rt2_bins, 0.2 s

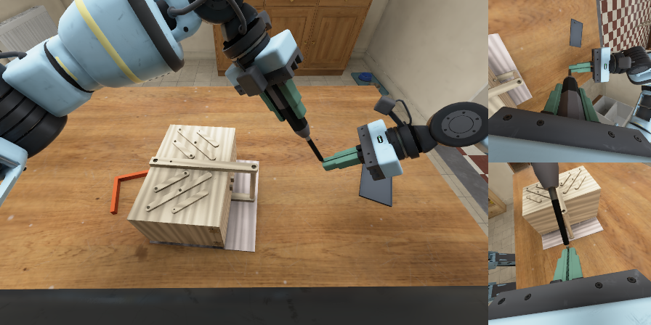R 454 -193 223, 14 74 -65, 98 -20 -1, 2. L 475 -86 350, -13 -59 -80, -49 -66 57, 29. Base. Camera 172 0 583, 62 0 -78, -1 -100 0

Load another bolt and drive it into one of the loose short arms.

0 128 128 128 128 128 128 255 128 128 128 128 128 128 255 128 128 128
